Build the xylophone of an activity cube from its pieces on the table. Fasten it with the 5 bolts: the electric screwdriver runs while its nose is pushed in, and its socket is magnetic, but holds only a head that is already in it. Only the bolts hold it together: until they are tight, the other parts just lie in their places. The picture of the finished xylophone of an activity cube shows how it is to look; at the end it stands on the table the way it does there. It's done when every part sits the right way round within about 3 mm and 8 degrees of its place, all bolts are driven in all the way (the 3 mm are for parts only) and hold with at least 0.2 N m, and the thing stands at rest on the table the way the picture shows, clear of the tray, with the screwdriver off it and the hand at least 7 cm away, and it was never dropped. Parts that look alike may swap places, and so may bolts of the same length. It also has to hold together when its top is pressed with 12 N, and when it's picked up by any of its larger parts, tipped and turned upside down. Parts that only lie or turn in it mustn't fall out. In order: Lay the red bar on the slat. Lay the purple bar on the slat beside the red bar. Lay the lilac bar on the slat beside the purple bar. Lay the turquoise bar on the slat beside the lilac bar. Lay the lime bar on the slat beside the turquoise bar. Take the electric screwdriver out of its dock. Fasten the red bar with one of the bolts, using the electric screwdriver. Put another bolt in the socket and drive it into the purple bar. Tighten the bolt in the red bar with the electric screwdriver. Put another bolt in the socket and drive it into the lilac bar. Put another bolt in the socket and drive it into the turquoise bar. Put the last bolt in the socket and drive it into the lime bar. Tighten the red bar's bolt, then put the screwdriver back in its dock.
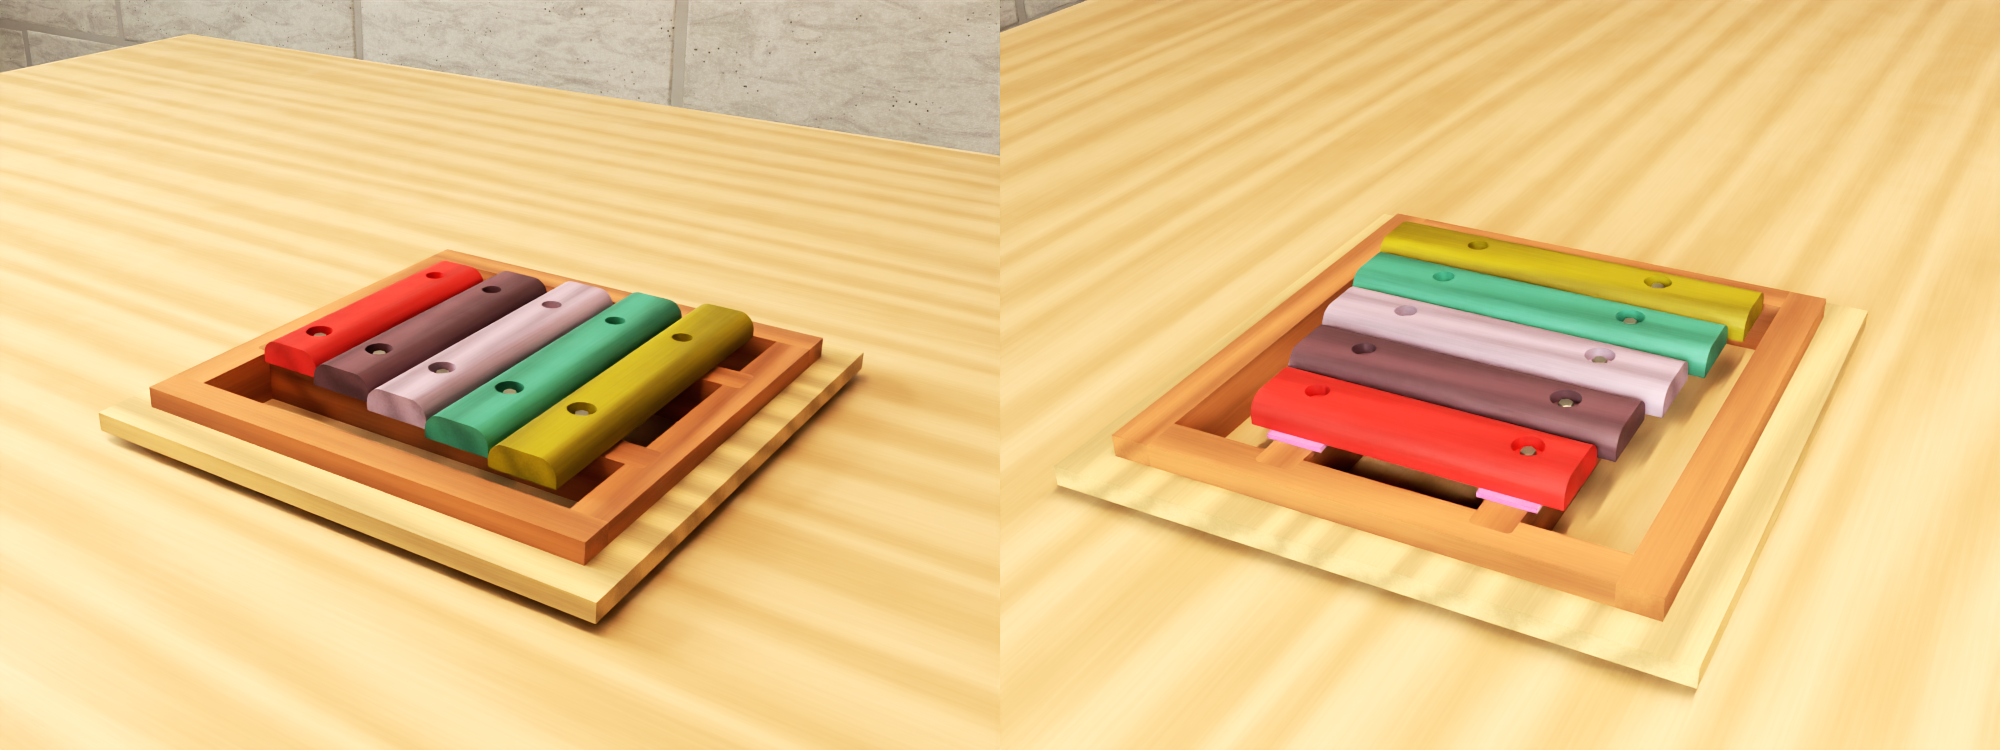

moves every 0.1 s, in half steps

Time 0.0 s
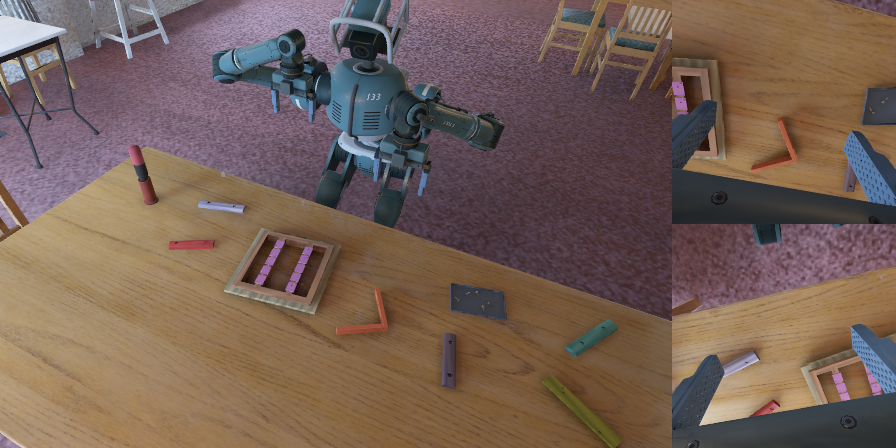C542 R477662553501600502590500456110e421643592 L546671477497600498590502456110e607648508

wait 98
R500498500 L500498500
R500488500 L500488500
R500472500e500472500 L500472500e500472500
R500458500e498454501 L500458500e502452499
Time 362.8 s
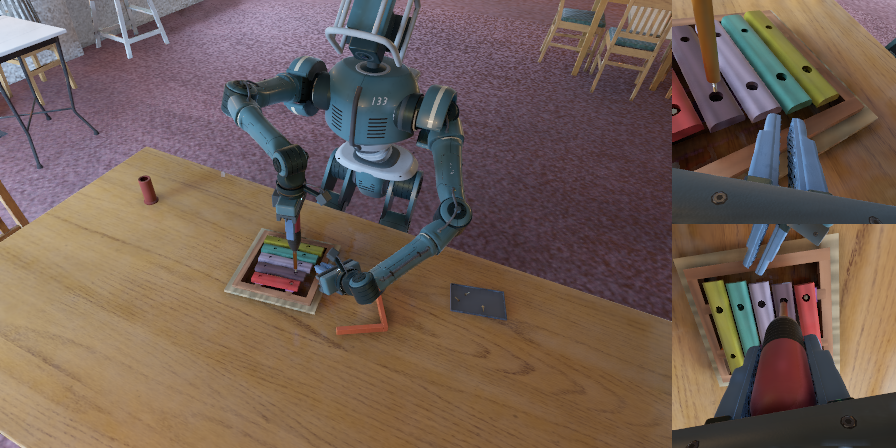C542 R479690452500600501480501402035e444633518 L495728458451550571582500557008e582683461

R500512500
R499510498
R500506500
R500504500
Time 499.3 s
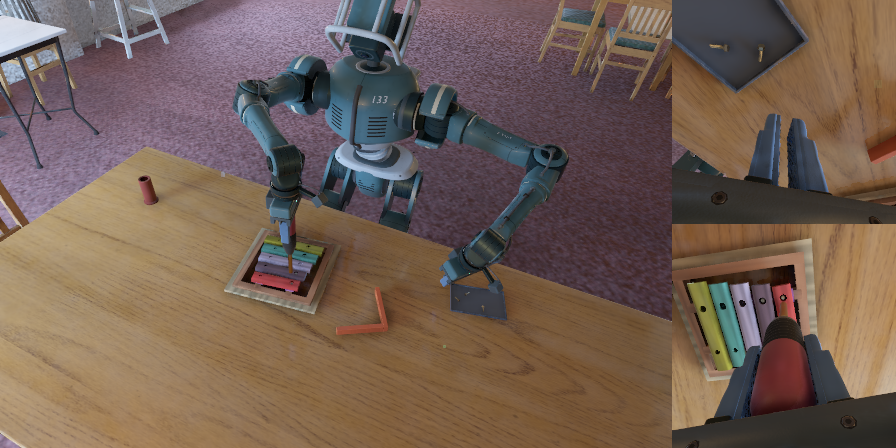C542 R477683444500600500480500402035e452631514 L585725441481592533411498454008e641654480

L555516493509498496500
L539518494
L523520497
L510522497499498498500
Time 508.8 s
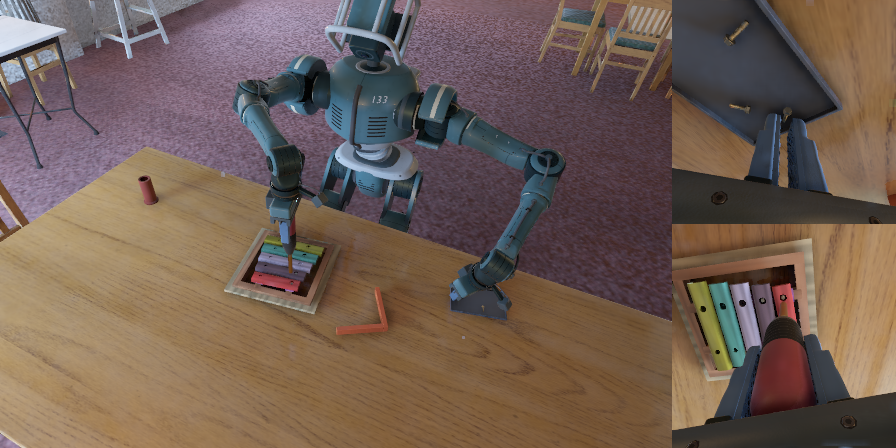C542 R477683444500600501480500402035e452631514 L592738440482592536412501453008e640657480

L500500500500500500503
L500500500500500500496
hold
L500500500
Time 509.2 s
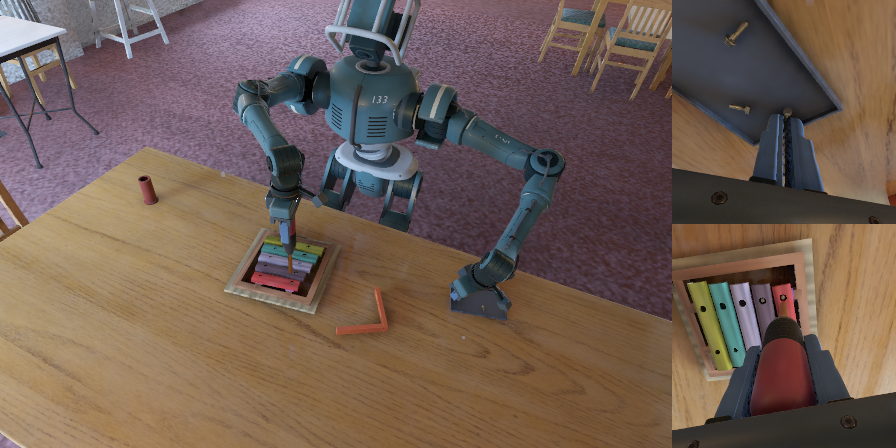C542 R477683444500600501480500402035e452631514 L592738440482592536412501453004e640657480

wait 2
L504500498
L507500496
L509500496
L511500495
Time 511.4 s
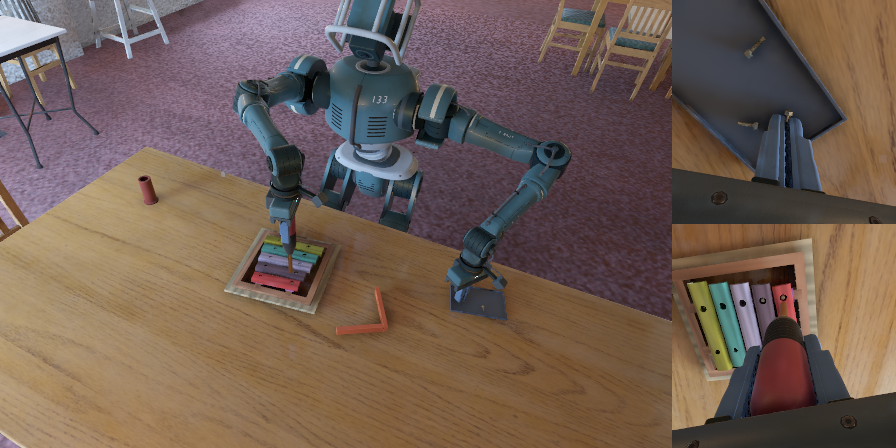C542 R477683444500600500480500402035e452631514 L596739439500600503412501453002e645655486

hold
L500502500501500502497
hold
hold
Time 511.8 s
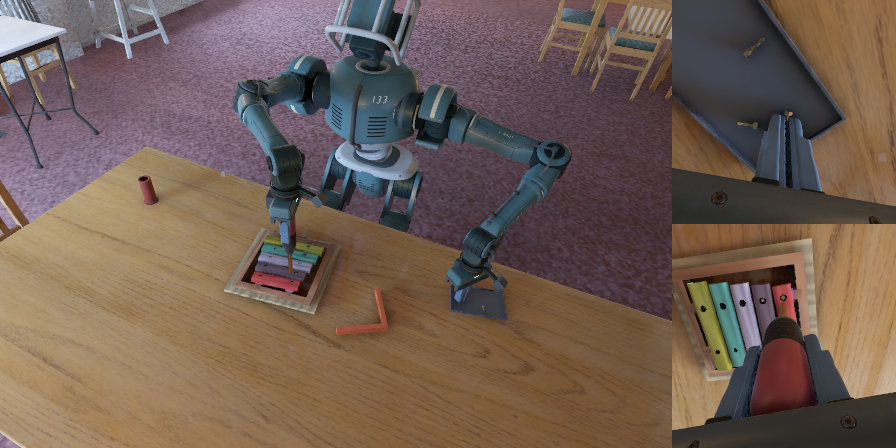C542 R477683444500600500480500402035e452631514 L595739439499600503412500453002e645655486

L501502502500498500504
hold
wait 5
L500502500500500500490
hold
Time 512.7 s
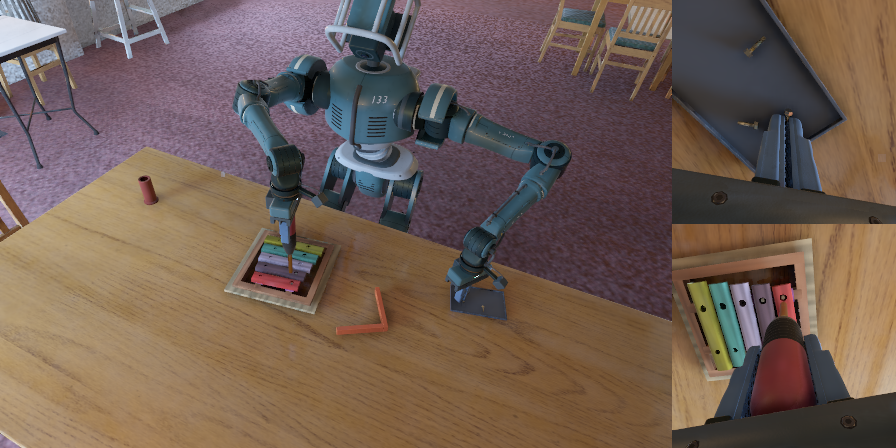C542 R477683444500600500480500402035e452631514 L595739439499600502412500452002e646655486

hold
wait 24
R500492500 L500494500
R500482500 L501482502
R503474501 L498468501501498502500
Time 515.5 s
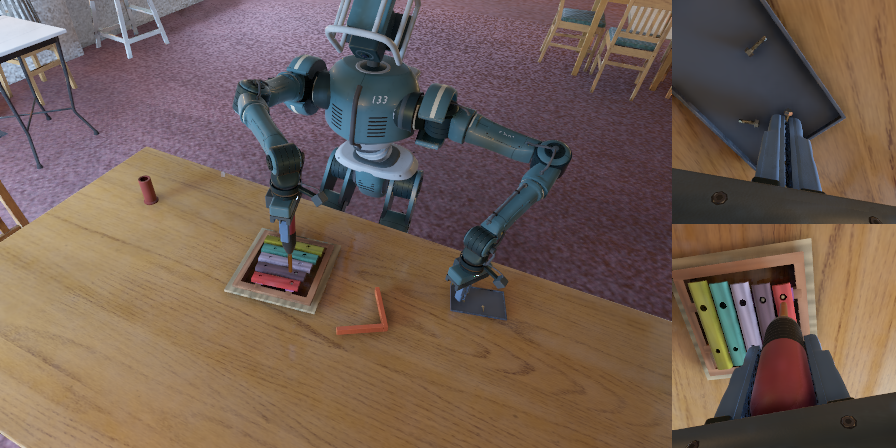C542 R477682444500600501480501402035e453631514 L596739439499600503412500452002e646655487

R504474503 L496462502503494501500
R513476509500504500500 L491460504506484504500
R529478517500508500500 L485464510509470509500
R547478528500516500500 L479470511513460512500
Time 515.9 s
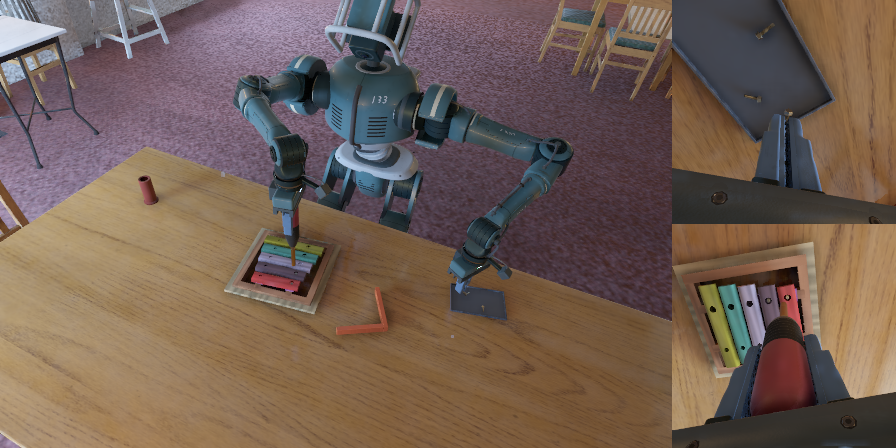C542 R480677445500600501477500403035e453628515 L594730440495600506419499442002e647654488

R565478537500528500500 L475476513517452512500
R580478545500538500500 L470478513521448510500
R588480550500544500500 L469482513521446510500
R589480552499546498500 L468486516522446509500
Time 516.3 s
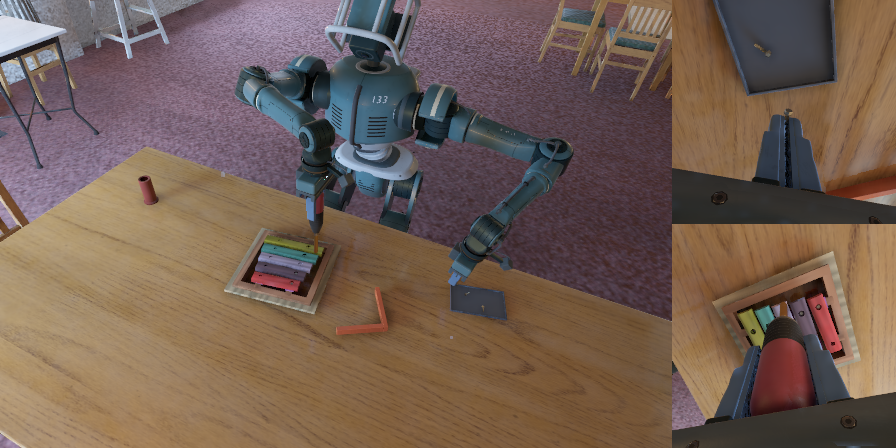C542 R496673455499600500453500412035e455622516 L587725443483597516446504416002e646654487

R586480551501544497500 L467488519524448508500
R585482549502542499500 L467490519528448506500
R578482544500540500500 L466490517530448505500
R570484537500534500500e536472504 L466492517530448503500
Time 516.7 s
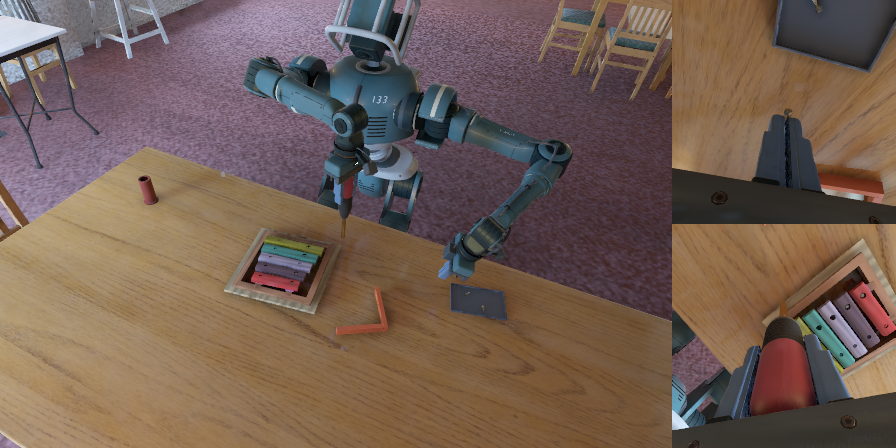C542 R513670465499600500428500430035e461617517 L580723448470592525481520404002e645654486

R555486530500524500500 L464492518530452503500
R543488523500516500500 L463494516532452502500
R533490517 L465494515533452499500e492496488
R521496510 L466494517535454498500
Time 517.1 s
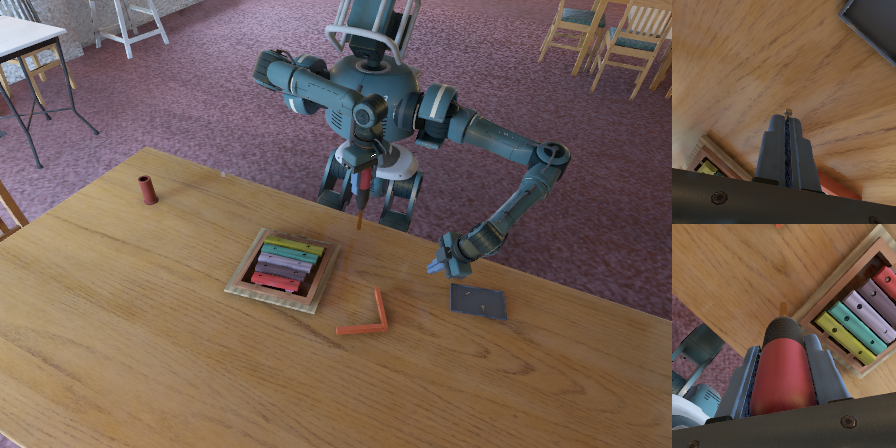C542 R523667471499600500420500440035e467613518 L572721451459585534515543411002e643655484

R510506506 L466494517537454497500
R501510502 L468498516540456496500
R500504500 L467496514539458494500
L465496515541458493500
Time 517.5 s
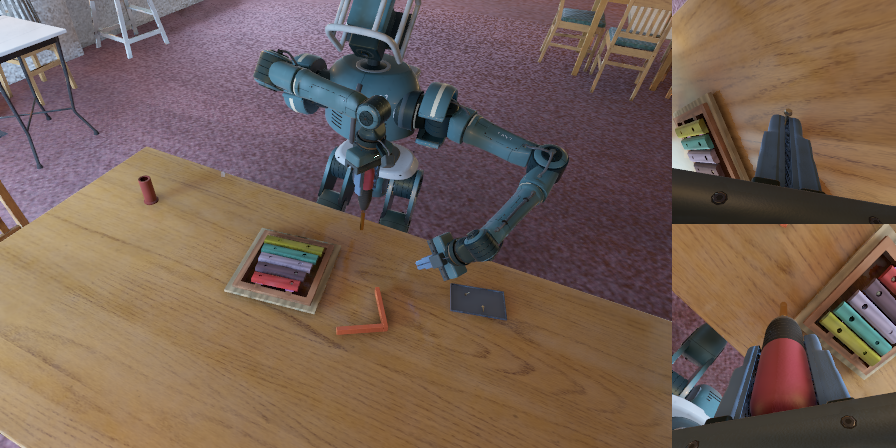C542 R524669472499600501420500440035e467613517 L564719455449575542542564436002e641655481

R500498500500502500500 L466498517541460493500
L466498517543462492500
L468496516544464489500
L468496516546464488500e486502485
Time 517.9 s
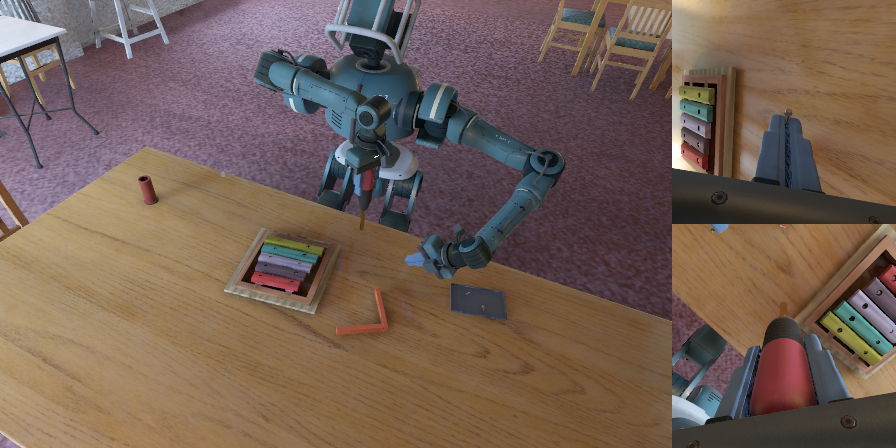C542 R524669471499600501419500441035e468613517 L556719458441565548560575474002e639657479

L466496517547466488500
L466496517547468488500
L468496516549470487500
L468496516549472487500
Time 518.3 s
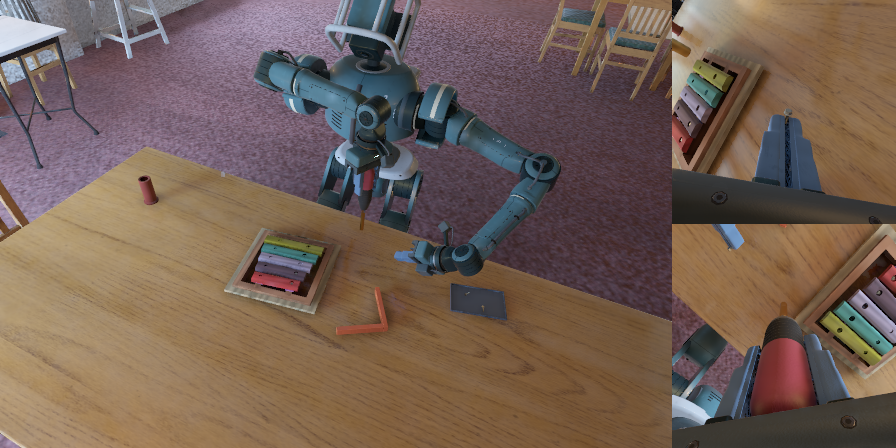C542 R524669472499600501419500441035e468613517 L549718461434552554569571516002e635659476

L468496516548474485500
L468498516550476484500
L468496516552478483500
L468498516554480482500e485532492
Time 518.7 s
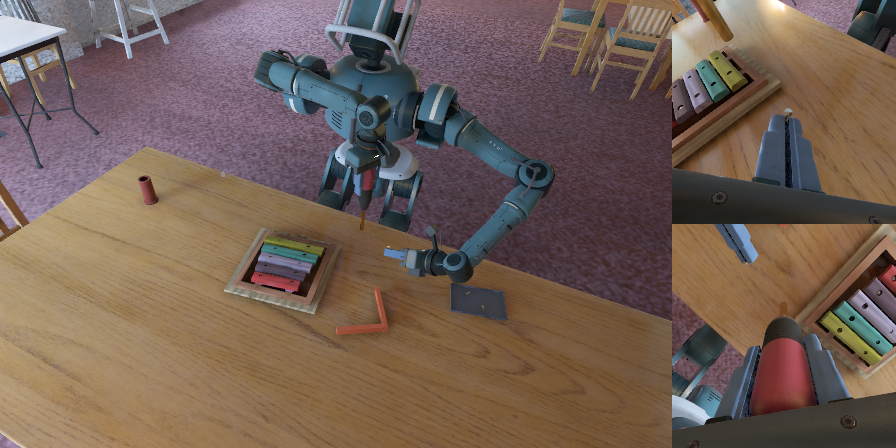C542 R524669472499600501419500441035e468613517 L542717463430541558570553548002e632662473

L469496513554482482500e487542497
L469496513554484482500e487546500
L463494516554486482500e483546502
L458498519544490485500e480544501
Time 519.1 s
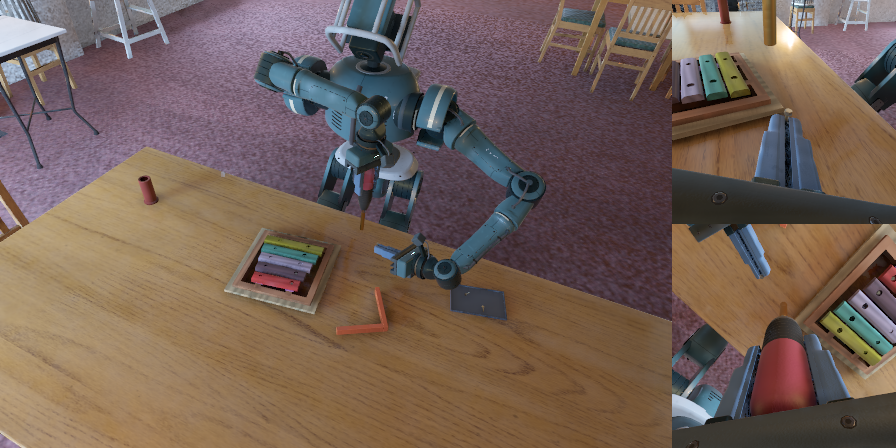C542 R524669471499600501419500441035e468613517 L534716466426524563567514573002e629671473

L454500521530494489500
L458500519517496494500e484528499
L469498513
L482500509
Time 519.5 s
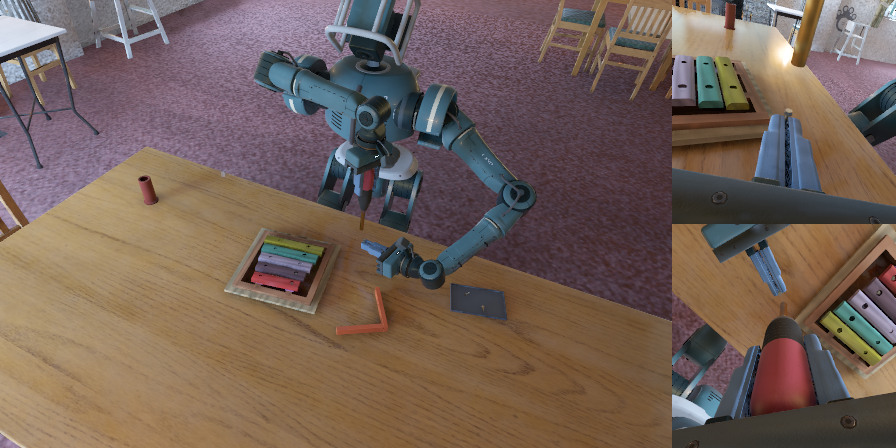C542 R524669472499600501419500441035e468613517 L526716470425518564565499576002e625677472

Le497512504
hold
hold
hold
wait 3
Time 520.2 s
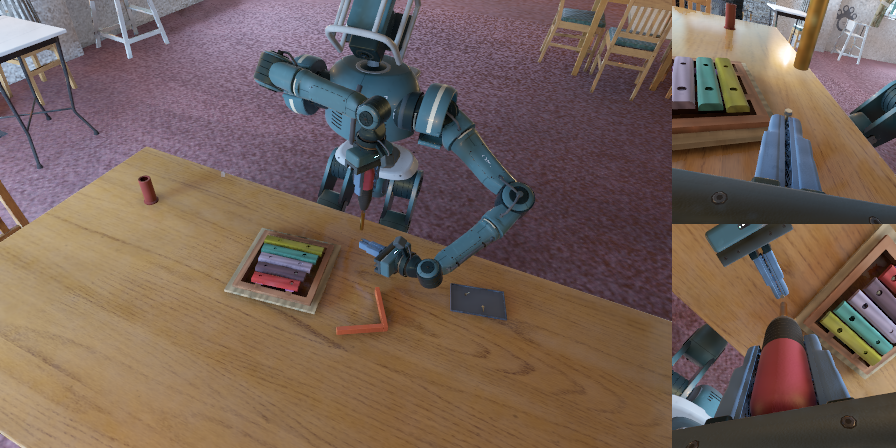C542 R524669471499600501419500441035e468613517 L525716470425518564565499576002e625679473

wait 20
R502500499
R504510498
R503520496
R501526497
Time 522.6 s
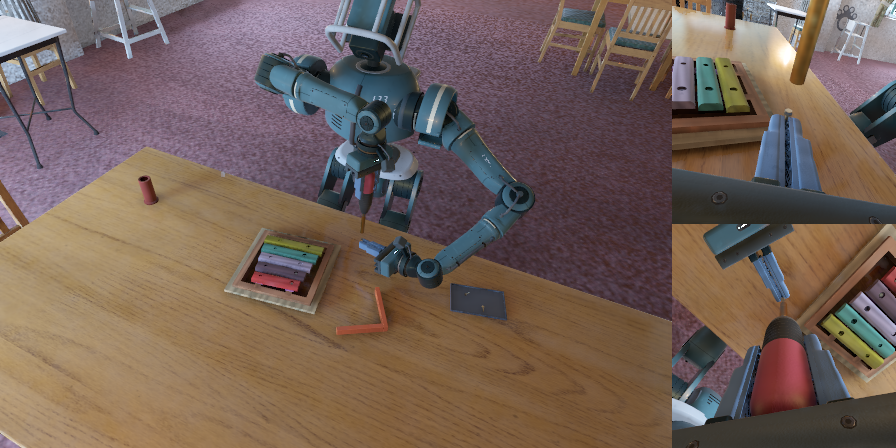C542 R525672471499600501419500441035e468614517 L525716470425518564565499576002e625679473

R501526497
R501520497
R500514500
R500508500 L500498500
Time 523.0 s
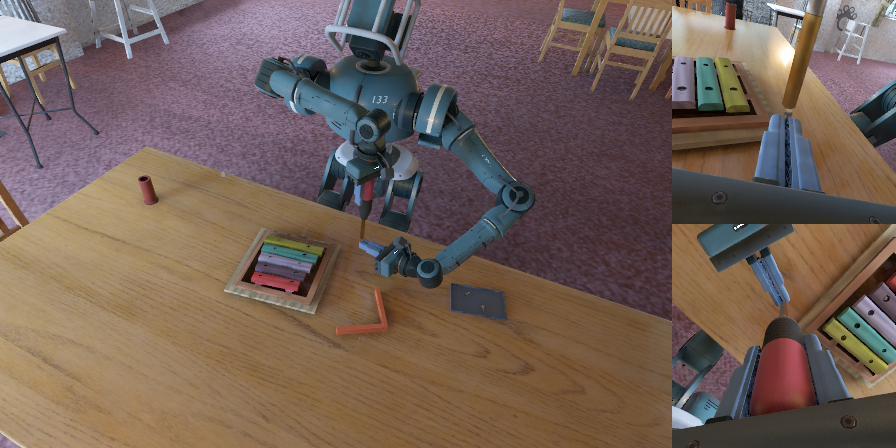C542 R525677471499600501419500441035e468617515 L525716470425518564565499576002e625679473

R500504500500498500500
R500502500500492500500
R501500502500488500500
R501500502500484500500
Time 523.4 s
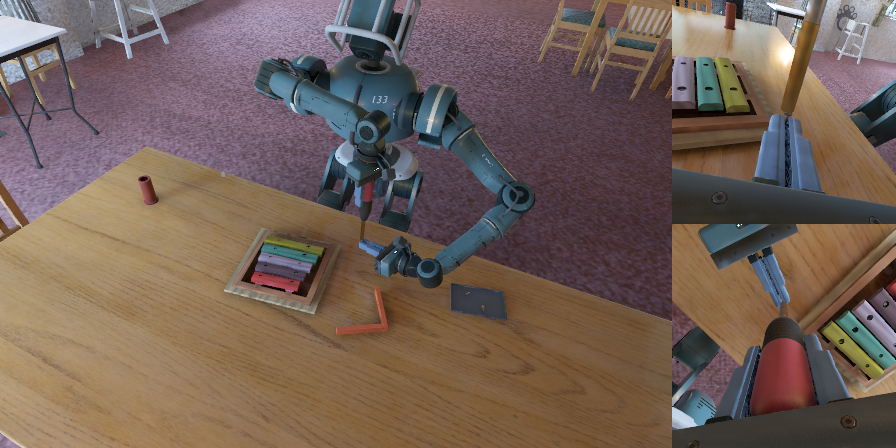C542 R525677470499600501422500437035e468617515 L525716470425518564565499576002e625678473

R501500502500482500500
R500500500500480500500
R500498500502478499500
R500498500502474499500
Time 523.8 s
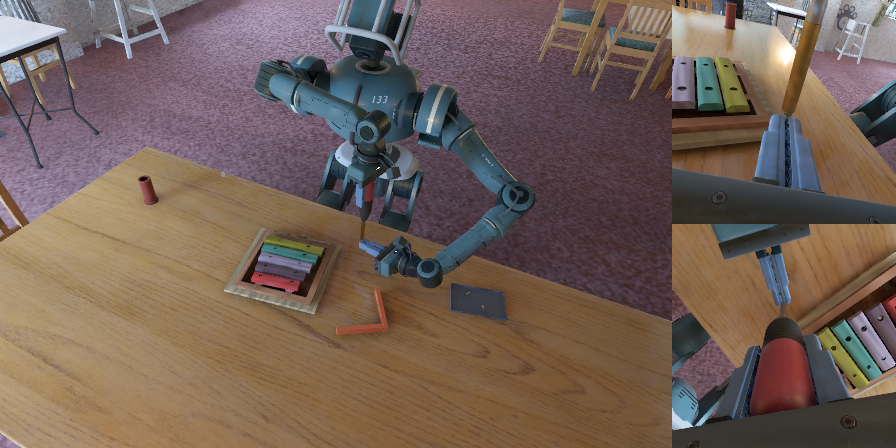C542 R525677470500600501434500425035e467618515 L525716470425518564565499576002e625678473

R501500502500472500500
R501500502500466500500
R500500500500462500500
R500500500500462500500
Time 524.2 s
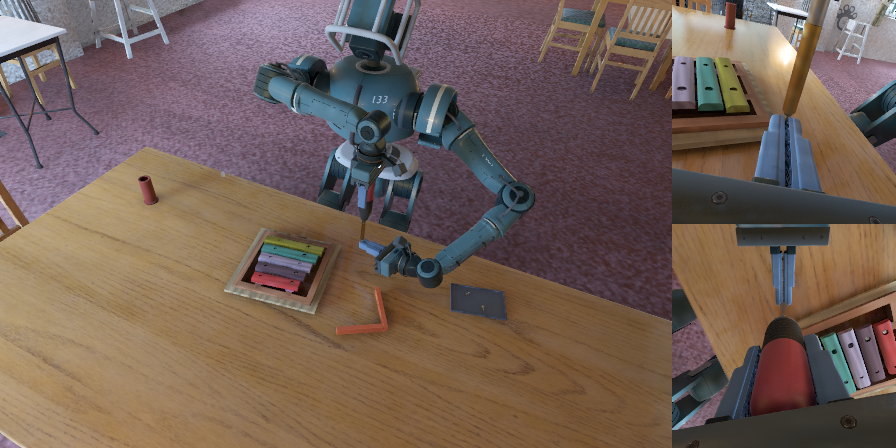C542 R525677470499600501453500412035e467620514 L525716470425518564565499576002e625678473

R500500500500462500500
R500498500500462500500 L500498500501500502500
R500498500500462500500
R500500500500462500500
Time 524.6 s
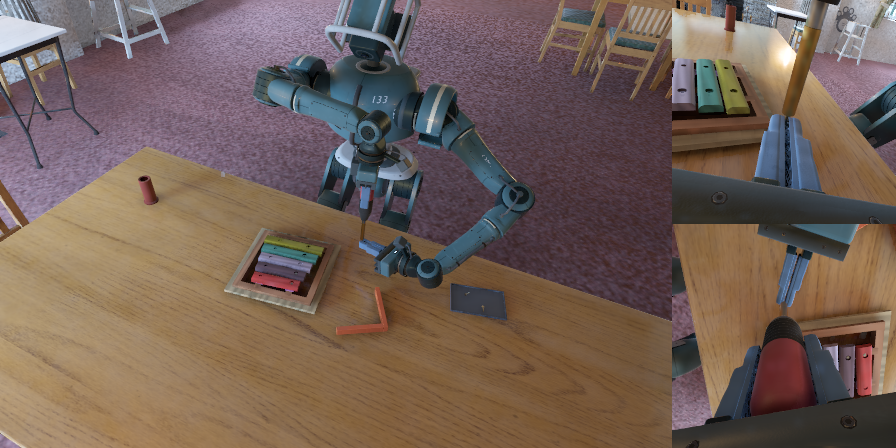C542 R525677470499600500483500402035e466621514 L525716470425517564565500576002e625679473

R500498500502462499500
R500498500502462499500
R500498500500462500500e500500500
R501498502500462500500
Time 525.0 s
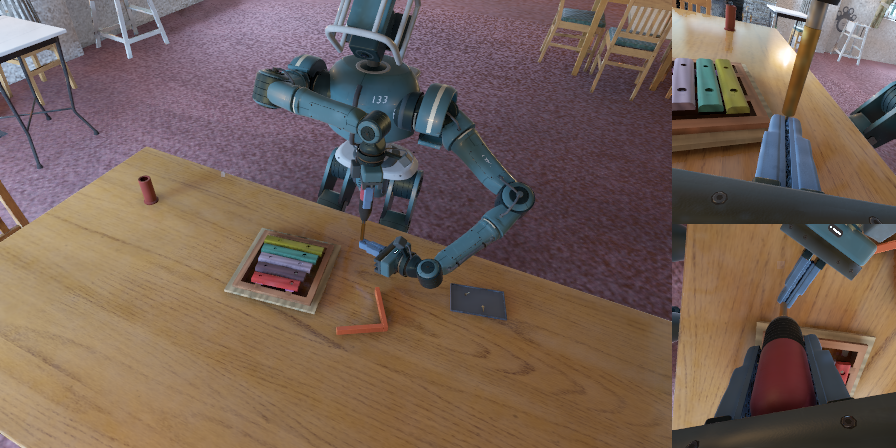C542 R526678469500600500511500401035e466623513 L525716470425518564565499576001e625679473

R501498502500460500500
R500498500502462499500
R500498500502462499500
R501498502502462499500
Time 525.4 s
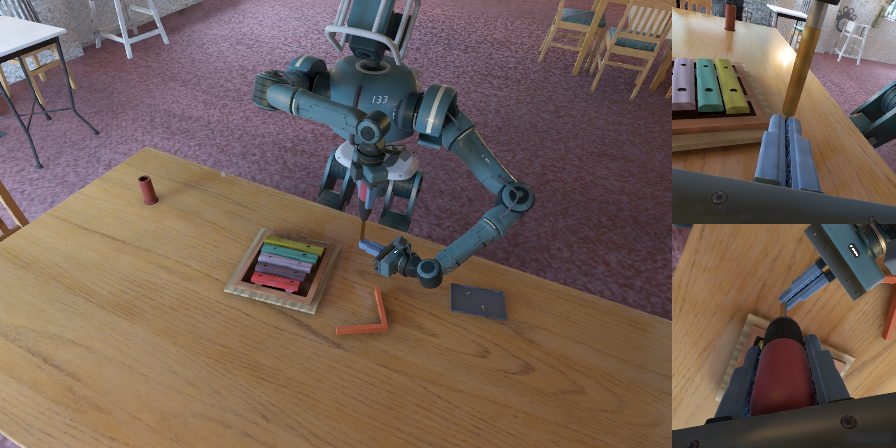C542 R526678469500600501539501408035e465624513 L525716470425518564565499576001e625679473

R501498502500466500500
hold
R500500500502502499500
R501500502502512499500
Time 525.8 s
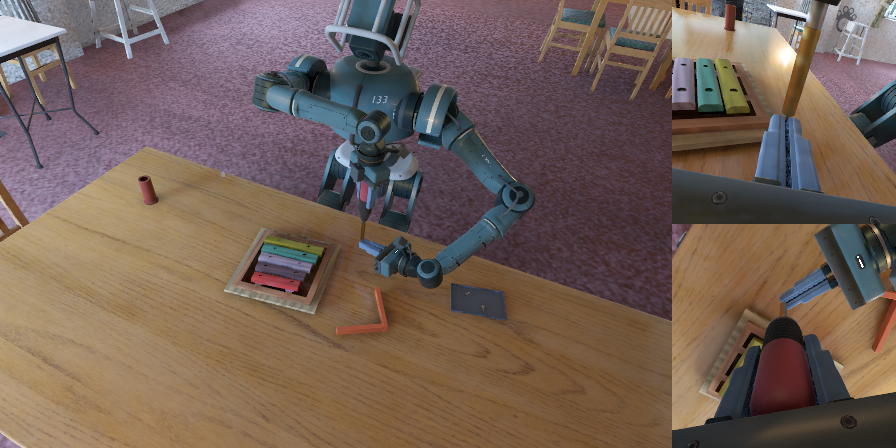C542 R526678469500600501547501412035e465625512 L525716470425518564565499576001e625679473

R501500502502514499500
R501498502500512500500
R501498502502510499500
R501498502502502499500
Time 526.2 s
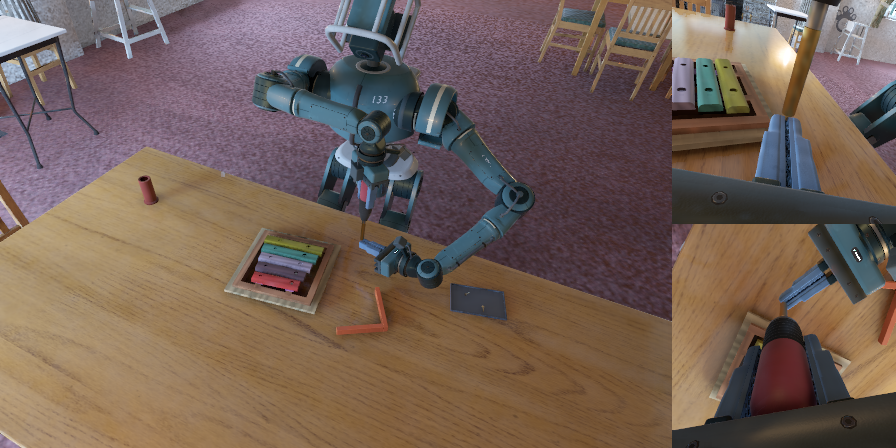C542 R526678469500600500540501409035e465624512 L525716470425518564565499576001e625679473

R500498500502494499500
hold
L500500500
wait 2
R501498502
